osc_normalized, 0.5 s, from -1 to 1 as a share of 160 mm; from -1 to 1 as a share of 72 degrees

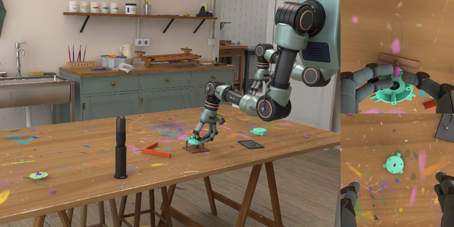R 588 -195 184, 0 0 -100, 0 100 0, 126, tips 0 -75 146, 12 74 147, -12 74 147. L 492 255 46, 14 13 -98, -10 99 12, 12, tips 0 15 129, 12 -14 130, -12 -13 129. Base. Camera -893 1427 553, 79 -57 -21, -58 -82 3

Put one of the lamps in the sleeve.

[0.000, 0.000, 0.000, 0.000, 0.000, 0.000, -1.00, 0.000, 0.000, 0.000, 0.000, 0.000, 0.000, 0.000, 0.000, 0.000, -0.009, 0.000, 0.108, 0.000, 0.000, 0.000, 0.58, 0.000, 0.037, 0.000, 0.000, -0.036, 0.000, 0.000, -0.027, -0.001, 0.000, 0.000, 0.000]
